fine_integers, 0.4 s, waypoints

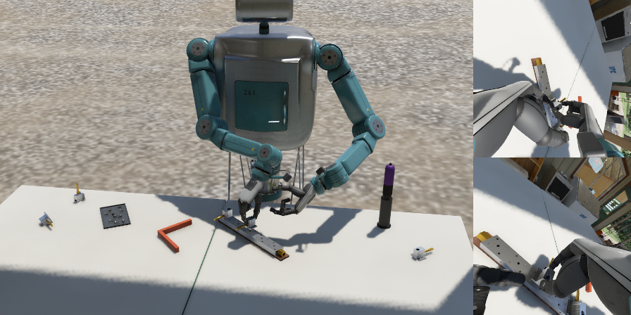R 478 11 834, 0 1 -100, 77 -63 0, 13, tips 16 28 124, 15 66 125, 7 45 63. L 448 90 896, -2 -100 3, -53 3 84, 35, tips 15 -12 124, 16 -81 125, 6 -44 74. Base. Camera 2077 272 1841, -89 -17 -43, -18 98 -2
47826,1131,83443,-28348,-13403,-32,1293,1556,2778,12417,1517,6642,12489,651,4501,6270,44844,9023,89580,14941,-4487,4326,3547,1520,-1199,12427,1563,-8133,12489,645,-4360,7391,0,0,0

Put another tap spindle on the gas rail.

47964,1118,82724,-28292,-13415,-37,0,1558,3977,12117,1682,5486,12193,653,4503,6262,44773,13381,89831,16730,-8886,6041,3518,1531,-1209,12429,1570,-8216,12478,646,-4374,7375,0,1,1
